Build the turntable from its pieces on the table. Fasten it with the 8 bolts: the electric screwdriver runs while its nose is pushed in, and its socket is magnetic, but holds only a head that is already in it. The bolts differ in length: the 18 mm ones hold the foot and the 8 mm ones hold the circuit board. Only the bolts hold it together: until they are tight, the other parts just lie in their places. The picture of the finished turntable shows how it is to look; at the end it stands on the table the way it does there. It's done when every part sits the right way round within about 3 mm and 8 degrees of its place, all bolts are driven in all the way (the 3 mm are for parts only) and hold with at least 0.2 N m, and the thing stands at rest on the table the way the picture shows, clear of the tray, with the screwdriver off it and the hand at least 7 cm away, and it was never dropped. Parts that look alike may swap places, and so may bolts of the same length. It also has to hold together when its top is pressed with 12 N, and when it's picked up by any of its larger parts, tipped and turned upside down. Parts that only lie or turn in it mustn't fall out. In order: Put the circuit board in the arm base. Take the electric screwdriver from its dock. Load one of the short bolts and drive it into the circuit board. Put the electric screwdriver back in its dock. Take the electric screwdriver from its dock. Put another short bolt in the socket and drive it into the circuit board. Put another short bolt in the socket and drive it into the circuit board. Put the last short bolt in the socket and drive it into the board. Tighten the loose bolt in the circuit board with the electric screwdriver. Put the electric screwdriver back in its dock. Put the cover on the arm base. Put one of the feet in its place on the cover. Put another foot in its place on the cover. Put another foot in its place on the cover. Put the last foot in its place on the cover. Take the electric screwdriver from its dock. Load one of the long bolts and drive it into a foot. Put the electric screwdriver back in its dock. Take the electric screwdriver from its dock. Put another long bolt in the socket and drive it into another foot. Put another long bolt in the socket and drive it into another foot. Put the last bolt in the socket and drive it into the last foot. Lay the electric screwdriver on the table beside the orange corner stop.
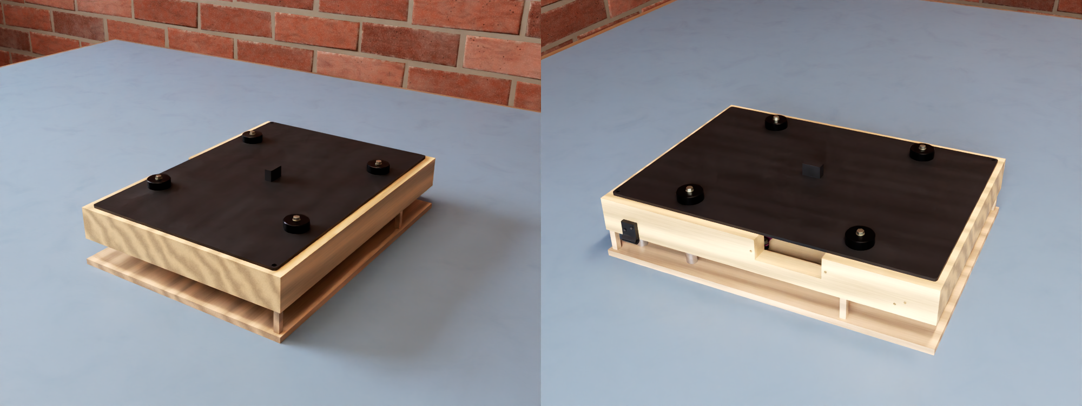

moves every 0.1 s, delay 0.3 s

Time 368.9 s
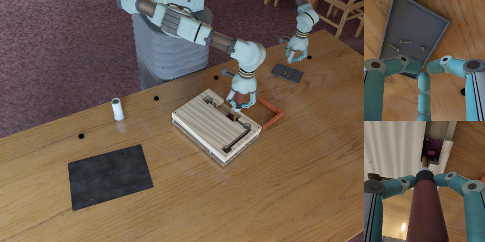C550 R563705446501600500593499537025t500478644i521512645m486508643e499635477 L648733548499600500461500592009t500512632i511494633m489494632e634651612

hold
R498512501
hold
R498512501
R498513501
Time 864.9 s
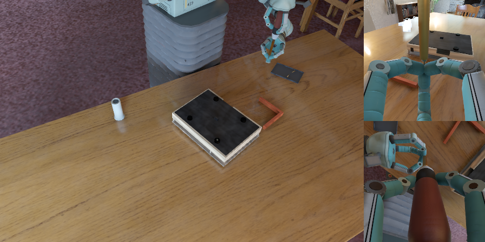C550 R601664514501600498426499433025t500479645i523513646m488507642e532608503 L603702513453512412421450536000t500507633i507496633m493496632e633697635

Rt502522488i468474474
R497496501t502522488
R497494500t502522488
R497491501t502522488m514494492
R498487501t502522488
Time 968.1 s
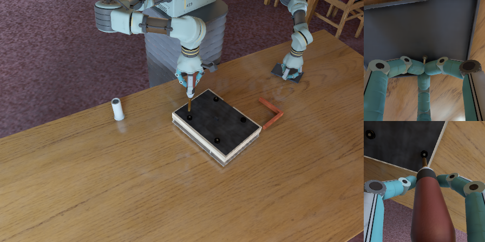C550 R511687451501600496415499447023t500480644i521515646m488505642e444626474 L642747530501600500598499483000t500509633i508496633m494496629e642671599

Lt500495497i494502496m501502500
Lt500494496i492504494m503503498
Lt500497498i495502497m501502501
hold
hold
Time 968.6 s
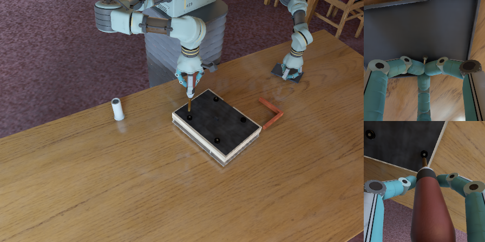C550 R511687451501600496415499447023t500480644i522515646m488506642e444626474 L642747530500600500598499483000t500508632i508496632m494495629e642671599

Ri470476479
hold
hold
Ri470477478
hold
hold
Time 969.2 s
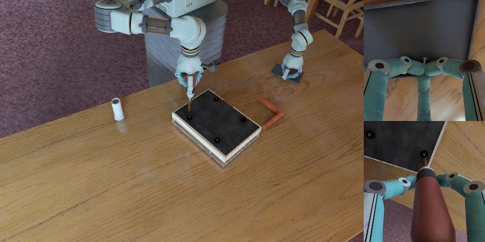C550 R511687451501600496415499447023t500480644i522515646m489506642e444626474 L642747530500600500598499483000t500508632i507496632m494495628e642671599

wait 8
Rt499521488
Rt499521488m521491485
Rt499521488
Rt499521488
Rt499521488
Rt499521488
Rt499521488
Rt499521488
Rt499521488m521490485
Rt499521488
Rt499521488i469477478
Rt499521488
Rt499521488
Rt499521488
Rt499521488
Rt499521488
Rt499521488
Rt499521488
Rt499521488
Rt499521488
Rt499521488
Rt499521488
Rt499521488
Rt499521488
Rt499521488
Rt499521488
R504497504t499521488
R511494509t499521488 L501505504
R521490516t499521488 L501504504
R533485523t499521488 L501502504
R542481529t499521488 L502501504
R550479534499499499500t499521488 L501499505
R554478537t499521488 L501498504
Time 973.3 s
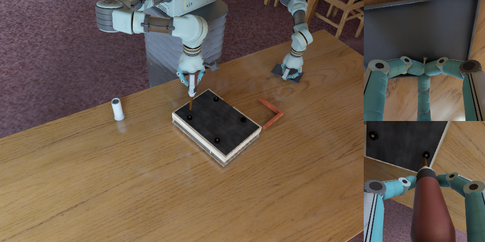C550 R514686452501600496415499447023t500480644i522515646m489506642e446626473 L642747530501600500598499483000t500508632i507496632m494495628e642671599

R556478538t499521488 L500496504
R556477539t499521488 L499493502
R556477539t499521488 L499490502
R555477539t499521488 L499488501t500497498
R555477538t499521488 L499487501
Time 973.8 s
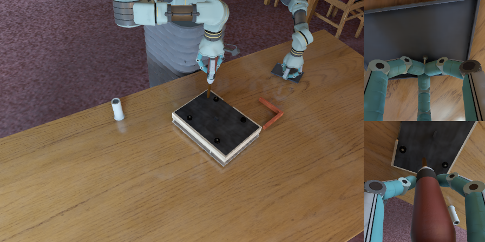C550 R533679465502600496416499446023t500480644i522515646m489506642e462620472 L643747531501600500599500483000t500508632i507496632m494496630e642670600

R555478538t499521488 L499486501
R556477538499500499500t499521488 L499486501
R556478539t499521488 L499486501
R556477539t499521488 L499487501
R555478538t499521488 L499487501
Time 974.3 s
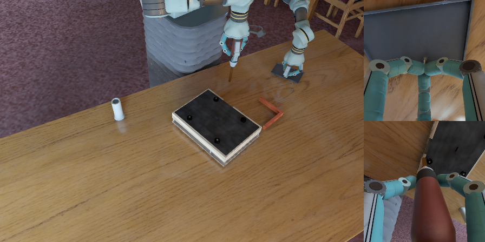C550 R556670480502600496416499446023t500480644i522515646m489506642e485613475 L643743531501600501599500483000t500508632i507496632m494496630e643668600

R553478536t499521488 L499488501
R550479534t499521488 L499488501
R545481531t499521488 L499490500
R539484527t499521488 L499491500
R532486523499500499500t499521488 L498492500
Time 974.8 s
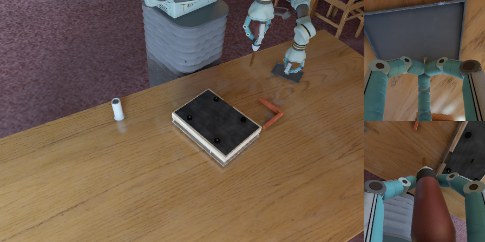C550 R579662495502600495416499446023t500480644i522515646m489506642e509607486 L643738531501600500599500483000t500508632i507496632m494496630e644665601

R526488519t499521488 L498493500
R519490515t499521488 L498494500
R513493511t499521488 L499495500
Rt499521488 L499496500
R502497503t499521488
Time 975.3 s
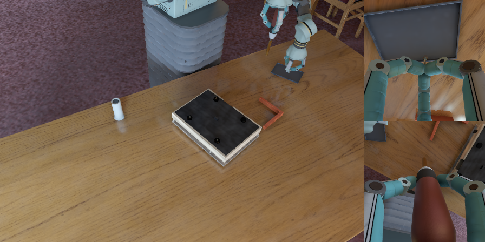C550 R596656505502600494416499446023t500480644i522515646m489505641e525604499 L643735531500600501599500483000t500508632i507496632m494496630e644663601

R499498501500500499500t499521488
Rt499521488
Rt499521488
Rt499521488
Rt499521488i469477477
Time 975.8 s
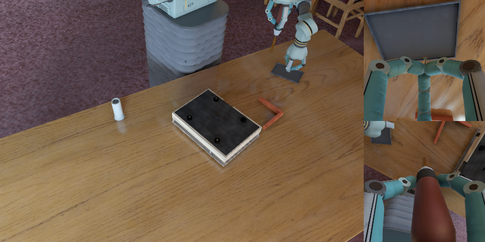C550 R600655508502600494416499446023t500480644i522515646m489505641e529604503 L643734531500600501599500483000t500508632i507496632m494496630e644663601

Rt499521488
Rt499521488
Rt499521488
Rt499521488
Rt499521488
Rt499521488
Rt499521488
Rt499521488
Rt499521488i470476477
Rt499521488
Rt499521488
Rt499521488
Rt499521488
Rt499521488
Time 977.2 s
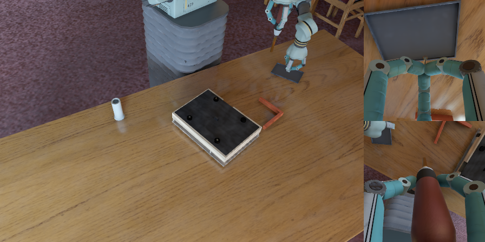C550 R600655508503600494416499446023t500480644i522515646m489505642e529604503 L643734531500600501599500483000t500508632i507496632m494496630e644663601

Rt499521488
Rt499521488
Rt499521488
Rt499521488
Rt499521488
Rt499521488
Rt499521488m521491486
Rt499521488
Rt499521488
Rt499521488
Rt499521488
Rt499521488
Rt499521488
Rt499521488
Rt499521488
Rt499521488
Rt499521488
Rt499521488
Rt499521488 Lt500498499i496501498m501501500
Rt499521488 Lt500500499i499500499m499500501
Rt499521488 Lt500504500i503498500m495498502
Rt499521488 Lt500505500m496498502
Rt499521488 Li503498500
Rt499521488
Rt499521488 Li501499500
Rt499521488
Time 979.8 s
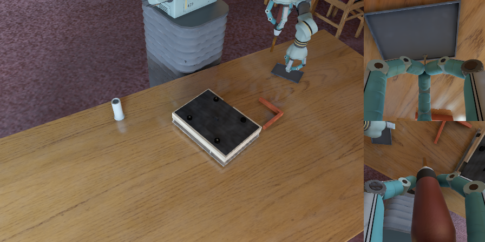C550 R600655508503600494416499446023t500480644i522515646m489505642e529604503 L643734531500600501599500483005t500511632i509495632m491495632e644663601

Rt499521488
Rt499521488
Rt499521488
Rt499521488
Rt499521488
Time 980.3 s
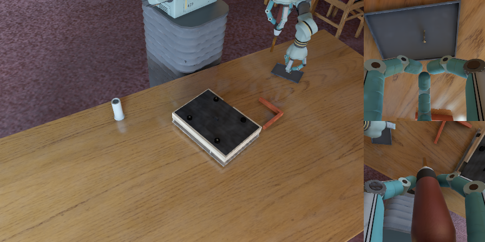C550 R600655508503600494416499446023t500480644i522515646m489505642e529604503 L643734531500600501599500483008t500513632i511494632m490494632e644663601

Rt499521488
Rt499521488
Rt499521488
Rt499521488
Rt499521488i470475477
Rt499521488
Rt499521488
Rt499521488
Rt499521488i469476477
Rt499521488
Rt499521488
Rt499521488
Rt499521488
Rt499521488
Rt499521488
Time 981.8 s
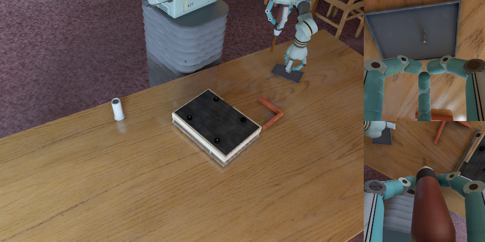C550 R600655508503600494416499446023t500480644i522515646m489505641e529604503 L643734531500600501599500483008t500513632i511494632m490494632e644663601

Rt499521488
Rt499521488
Rt499521488
Rt499521488m520491486
Rt499521488
Rt499521488
Rt499521488
Rt499521488
Rt499521488
Rt499521488
Rt499521488
Rt499521488
Rt499521488
Rt499521488
Rt499521488
Rt499521488
Rt499521488
Rt499521488
Rt499521488
Rt499521488
Rt499521488
Rt499521488
Rt499521488
Rt499521488
Rt499521488
Rt499521488
Rt499521488
Rt499521488
Rt499521488
Rt499521488
Rt499521488
Rt499521488
Rt499521488
Rt499521488
Rt499521489i469477477
Rt499521489
Rt499521488
Rt499521488
Rt499521488
Rt499521489
Rt499521489
Rt499521488
Rt499521488
Rt499521488
Rt499521489
Rt499521489
Rt499521489
Rt499521488
Rt499521488
Rt499521488
Rt499521489 L498498501500501500500
Rt499521489 L499498501500504500500
Rt499521489 L499498501500508500500
Rt499521488 L500498501500513500500
Rt499521488 L500498502500517500500
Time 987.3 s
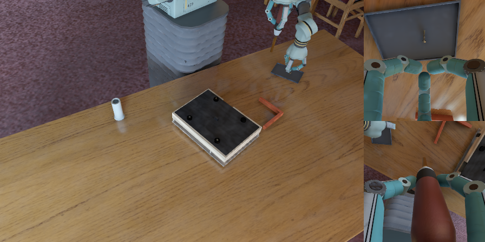C550 R600655508503600494416499446023t500480644i522515646m489505642e529604503 L643734531500600501598500482008t500513632i511494632m490494632e644663601

Rt499521488m520491487 L500498502500521500500
Rt499521489 L501498503500523500500
Rt499521489 L501498503500524500500
Rt499521488 L501497503500525500500
Rt499521488i470476477m520491486 L500498503500525500500
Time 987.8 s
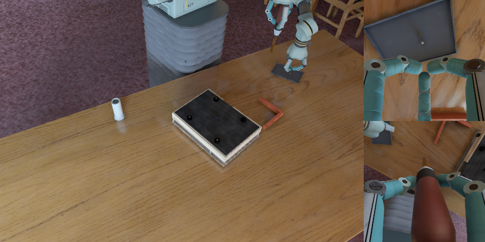C550 R600655508503600494416499446023t500480644i522515646m489505642e529604503 L644734532500600501593500463008t500513632i511494632m490494632e644662601

Rt499521488 L500498503500525500500
Rt499521488 L500498503500525500500
Rt499521488 L500497502500525500500
Rt499521488 L500497502500525500500
Rt499521488 L500498502500524500500
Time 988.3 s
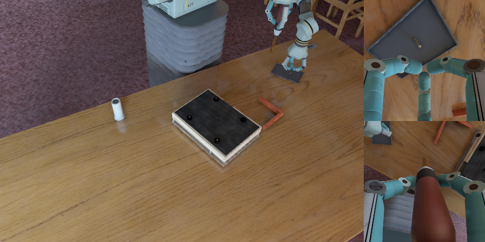C550 R600655508503600494416499446023t500480644i522515646m489505642e529604503 L644734532500600500574500433008t500513632i511494632m490494632e645660602

Rt499521488 L500498503500524500500
Rt499521488 L501498503500524500500
Rt499521488 L501498503499525500500
Rt499521488 L501498503499525500500
Rt499521488 L500498503500525500500
